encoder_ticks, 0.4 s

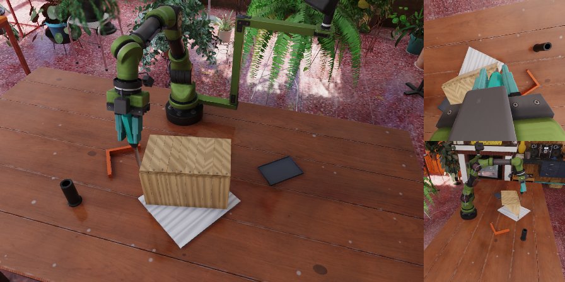R joints -7 20 -5 67 -24 87 -25, 514 31 332, 33 2 -94, 4 -100 -1, 32. Camera 1028 377 887, -70 -17 -70, -25 97 2
1970,2279,1995,2814,1777,3033,1764,32

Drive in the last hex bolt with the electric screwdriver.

1918,2261,2032,2826,1770,3032,1751,0
